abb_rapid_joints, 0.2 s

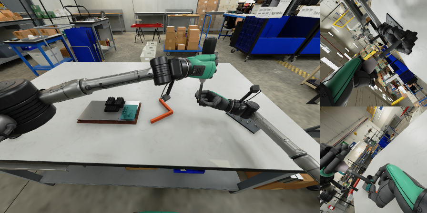R joints 43 45 -29 80 144 -60 1, 567 -149 126, -34 94 7, 94 34 0, 3, tips 18 34 106, 18 60 108, 7 44 70, -10 41 62, -21 40 55. L joints 100 24 -84 98 30 -17 -35, 620 -161 262, 92 -38 -6, 39 92 8, 0, tips 16 -62 116, 22 -47 118, 5 -32 116, -10 -38 75, -22 -36 73. Torso joints 148. Base. Head 2 29. Camera 202 2 430, 72 2 -69, 3 -100 -1
T_ROB_R: MoveAbsJ [43.1,44.8,-29.2,80.2,144.1,-60.0,1.0], vmax, fine, tool0;
T_ROB_R: g_MoveTo 2.8;
T_ROB_R: Set_thumb [17.6,34.0,106.3];
T_ROB_R: Set_index [18.1,59.9,107.9];
T_ROB_R: Set_middle [6.7,43.6,70.0];
T_ROB_R: Set_ring [-9.7,41.1,62.0];
T_ROB_R: Set_little [-21.4,39.8,55.3];
T_ROB_L: MoveAbsJ [99.9,24.2,-84.4,98.1,30.2,-16.8,-35.5], vmax, fine, tool0;
T_ROB_L: g_MoveTo 0.0;
T_ROB_L: Set_thumb [15.9,-62.0,116.3];
T_ROB_L: Set_index [22.2,-46.8,118.3];
T_ROB_L: Set_middle [4.5,-32.1,116.2];
T_ROB_L: Set_ring [-9.7,-37.7,75.4];
T_ROB_L: Set_little [-22.4,-36.3,72.8];
Set_torso [148.4];
Set_base [0.0,0.0,0.0];
Set_head [1.5,28.9];

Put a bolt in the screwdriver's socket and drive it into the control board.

T_ROB_R: MoveAbsJ [43.0,44.8,-29.2,80.2,144.1,-59.9,1.0], vmax, fine, tool0;
T_ROB_R: g_MoveTo 3.3;
T_ROB_R: Set_thumb [17.4,34.0,106.3];
T_ROB_R: Set_index [18.6,59.9,107.8];
T_ROB_R: Set_middle [6.6,43.7,72.4];
T_ROB_R: Set_ring [-9.7,41.1,64.0];
T_ROB_R: Set_little [-20.7,38.6,57.7];
T_ROB_L: MoveAbsJ [100.6,24.2,-84.8,98.1,31.1,-16.9,-35.4], vmax, fine, tool0;
T_ROB_L: g_MoveTo 0.6;
T_ROB_L: Set_thumb [24.4,-74.0,109.0];
T_ROB_L: Set_index [19.2,-36.2,111.9];
T_ROB_L: Set_middle [4.2,-31.7,116.2];
T_ROB_L: Set_ring [-9.9,-39.8,65.9];
T_ROB_L: Set_little [-21.2,-39.3,59.4];
Set_base [0.0,-0.1,0.0];
